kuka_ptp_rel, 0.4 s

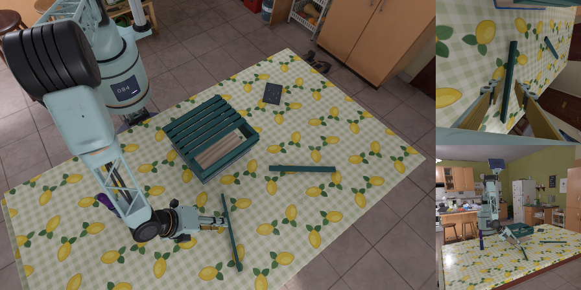R joints 14 64 95 76 43 -59, 910 4 65, 27 61 -74, 30 68 67, 40. Torso joints 232. Base. Camera 1074 -116 1050, -40 29 -87, 58 82 0

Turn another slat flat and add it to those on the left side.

PTP_REL {A1 -4.88, A2 -2.89, A3 -0.91, A4 -12.90, A5 -9.65, A6 16.27}
